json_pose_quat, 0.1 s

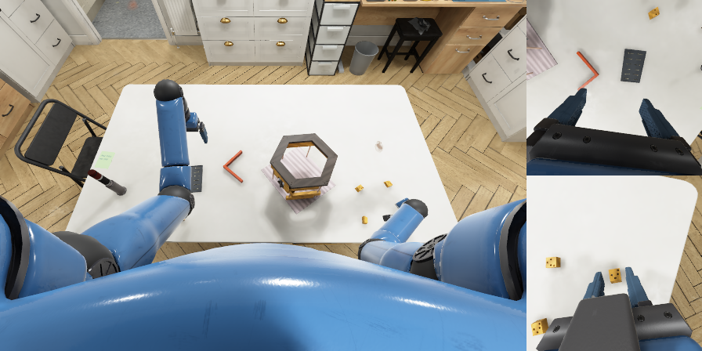R 361 -633 56, 22 -45 -87, -89 -45 0, 40. L 575 275 301, -1 0 -100, 0 100 0, 94. Base. Head 0 64. Camera 92 0 975, 44 0 -90, 0 -100 0
{"right": {"position": [0.361, -0.633, 0.056], "rotation": [0.136, 0.822, -0.508, 0.219], "gripper": 0.040}, "left": {"position": [0.575, 0.275, 0.301], "rotation": [0.003, 0.000, -1.000, 0.000], "gripper": 0.094}, "base": [0.000, 0.000, 0.000], "head": [0.001, 1.119]}

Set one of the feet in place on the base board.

{"right": {"position": [0.362, -0.632, 0.051], "rotation": [0.140, 0.819, -0.510, 0.220]}, "head": [0.004, 1.119]}
